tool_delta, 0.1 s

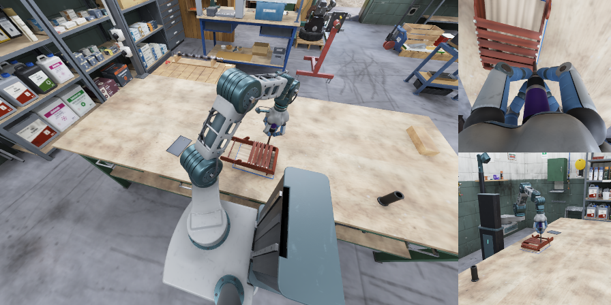R 228 598 571, -1 100 2, 79 0 62, 20, tips 0 -19 156, 19 0 156, 0 20 155, -19 0 154. Base. Head -75 54. Camera 775, 0 81 59, 100 0 0

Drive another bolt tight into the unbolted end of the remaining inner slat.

R500501500500500500485t501524486i461495471m504464474r534495476 B500500500
